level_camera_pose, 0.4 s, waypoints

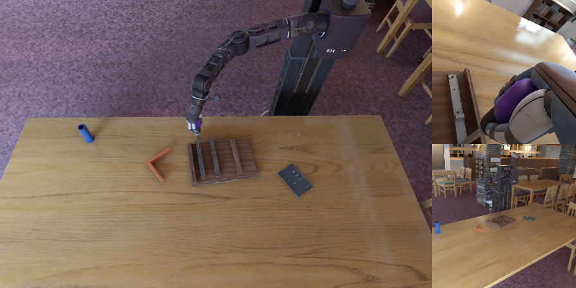R -65 980 689, 12 99 -8, -55 0 -83, 22, tips 12 21 104, 19 54 105, 6 57 104, -8 36 47, -18 35 43. Base. Camera 1180, 1 85 52, 100 -2 0
R484745422512599492445500417022t500500500i500500500m500500500r500500500l500500500 B500500500

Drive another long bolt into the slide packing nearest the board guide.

R484746422512599492445500417007t501516496i500494499m500491497r500499501l501499501
